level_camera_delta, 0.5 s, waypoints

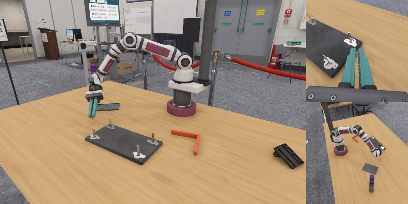R -289 394 813, 8 48 -87, -99 14 -1, 6. Camera 1232, 0 38 93, 100 0 0

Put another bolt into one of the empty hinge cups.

R512519437473479512494
